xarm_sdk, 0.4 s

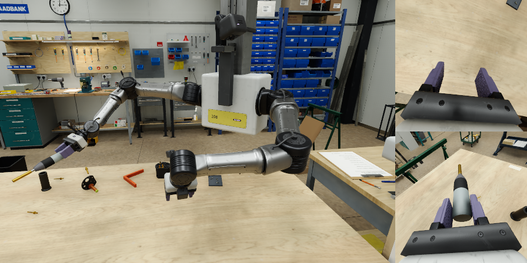R 610 -572 268, 91 -2 -41, -3 -100 0, 37. L 547 63 251, -37 -41 -83, -74 67 0, 66. Base. Camera 1063 489 689, -79 -53 -32, -56 83 -1
right.set_servo_cartesian([609.6, -572.5, 268.4, 179.4, -65.8, -0.9])
right.set_gripper_position(337)
left.set_servo_cartesian([547.3, 62.8, 251.5, 180.0, -33.5, -132.2])
left.set_gripper_position(595)
base.move(0.0, 0.0, 0.0)

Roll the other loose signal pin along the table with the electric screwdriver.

right.set_servo_cartesian([605.1, -536.5, 274.2, 180.2, -61.0, -5.5])
right.set_gripper_position(0)
left.set_servo_cartesian([543.8, 56.5, 253.2, 179.9, -38.8, -127.6])
base.move(0.1, 0.0, 0.0)
